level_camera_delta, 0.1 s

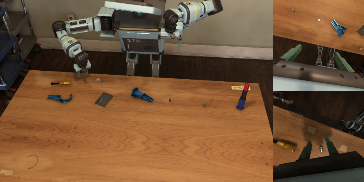R -432 1340 1601, -15 94 31, 89 0 45, 46. L 173 1048 1489, 0 100 -1, -99 0 12, 110. Base. Camera 2157, -2 69 72, 100 3 0

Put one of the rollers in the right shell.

R503501495505500502485
